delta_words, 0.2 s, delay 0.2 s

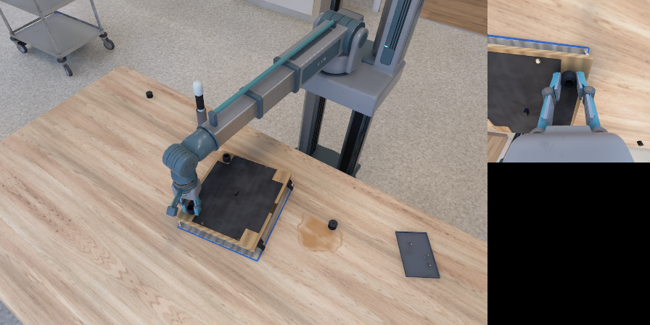R -176 953 636, 1 100 1, -96 0 28, 27. Base. Camera 1032, -1 76 65, 100 2 0

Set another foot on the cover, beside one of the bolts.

R down 3 close 27 B500500500
